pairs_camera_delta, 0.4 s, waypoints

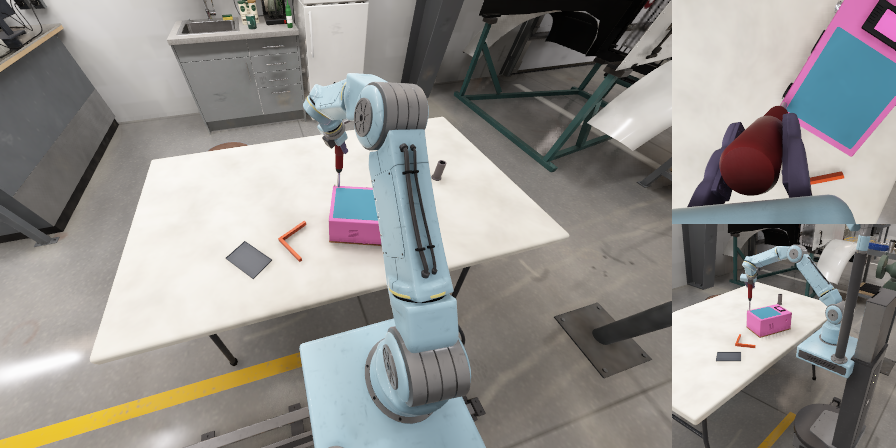R 27 -252 839, 34 36 87, 61 62 -49, 34. Base. Camera 1566, 0 -63 -78

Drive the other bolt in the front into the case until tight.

position x=+0 y=-7 z=-9 grip=-34 | base forward=+0 left=+0 turn_left=+0.0
